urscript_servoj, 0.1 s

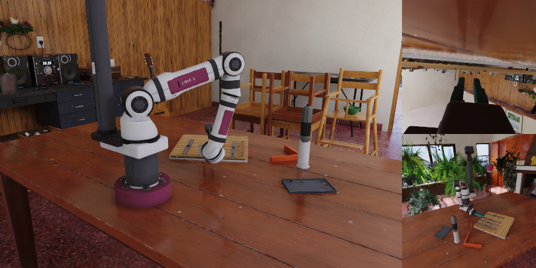R joints 33 65 132 80 95 -45, 366 33 45, 71 65 -27, -67 74 2, 16. Camera -596 -710 457, 75 60 -28, 63 -78 -1
servoj([0.5733, 1.1408, 2.3024, 1.4015, 1.6523, -0.7771])
rq_move(204)

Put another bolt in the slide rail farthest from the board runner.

servoj([0.6610, 1.0966, 2.2498, 1.2774, 1.6221, -0.5711])
